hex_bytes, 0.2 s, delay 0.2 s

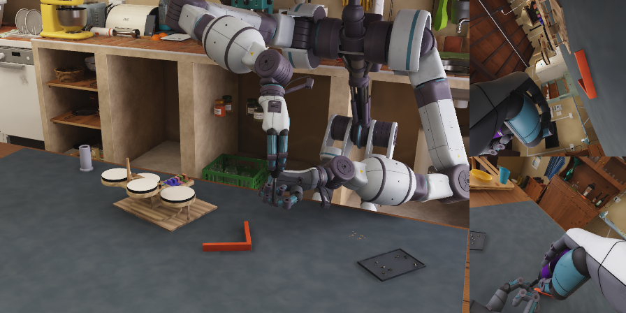R 112 539 1337, -1 100 0, -11 0 -99, 25, tips 23 35 153, 34 80 154, 9 81 154. L 107 658 1331, -40 12 -91, 91 20 -37, 0, tips 25 -51 133, 28 -64 135, 9 -55 80. Base. Camera 1547, 0 37 93, 100 0 0

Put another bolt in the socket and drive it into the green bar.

7F680B780800800800EAC800800800800800800800800800800800800800800800FFF800800800800800800800800800800800800
